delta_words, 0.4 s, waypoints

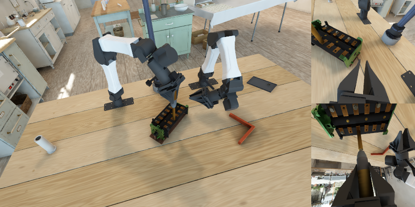R 29 468 486, 53 79 -32, 52 0 85, 30. L 136 578 612, -81 55 21, 28 4 96, 16. Camera 682, -8 70 71, 99 11 0

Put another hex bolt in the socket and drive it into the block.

R down 1 tipaway 0 close 5 L right 0
